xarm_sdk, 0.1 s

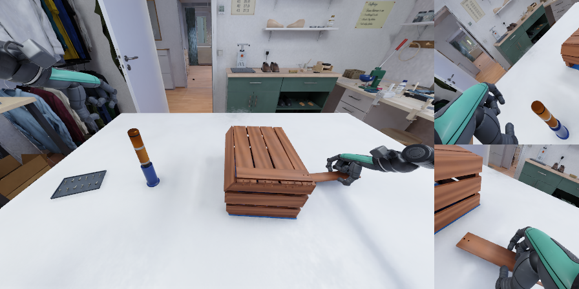R 565 -438 796, -4 30 -95, 100 6 -2, 20, tips 17 22 107, 17 70 108, 6 45 63, -10 43 56, -22 42 51. L 569 307 1049, 17 -4 -98, -95 25 -18, 25, tips 16 -19 107, 16 -75 108, 7 -44 74, -10 -40 66, -21 -39 60. Base. Head 0 23. Camera 196 0 1218, 81 0 -59, 0 -100 0
right.set_servo_cartesian([564.9, -438.0, 795.6, -178.5, -17.8, 93.3])
right.set_gripper_position(175)
right.move_thumb(16.6, 22.5, 106.6)
right.move_index(17.1, 69.9, 107.8)
right.move_middle(6.1, 44.6, 63.1)
right.move_ring(-10.1, 43.3, 55.6)
right.move_little(-21.8, 42.3, 50.6)
left.set_servo_cartesian([568.6, 307.2, 1048.6, -169.9, 0.1, -104.6])
left.set_gripper_position(219)
left.move_thumb(16.3, -19.5, 106.5)
left.move_index(16.2, -74.6, 108.0)
left.move_middle(6.6, -43.9, 73.6)
left.move_ring(-9.7, -40.4, 65.7)
left.move_little(-21.3, -39.3, 59.6)
base.move(0.0, 0.0, 0.0)
head.move(0.0, 22.9)

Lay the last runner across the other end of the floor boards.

right.set_servo_cartesian([549.9, -445.0, 795.3, -178.7, -18.8, 106.8])
right.set_gripper_position(44)
right.move_thumb(16.1, 26.5, 104.7)
right.move_index(18.2, 63.0, 105.0)
right.move_middle(6.1, 43.9, 63.6)
right.move_ring(-10.2, 43.0, 55.6)
right.move_little(-21.2, 41.8, 50.8)
left.set_servo_cartesian([568.5, 307.3, 1048.6, -169.9, 0.1, -104.6])
left.move_thumb(16.2, -19.3, 106.6)
left.move_index(16.0, -74.7, 108.0)
left.move_middle(6.6, -44.0, 73.1)
left.move_ring(-9.7, -40.4, 65.8)
left.move_little(-21.2, -39.3, 59.7)
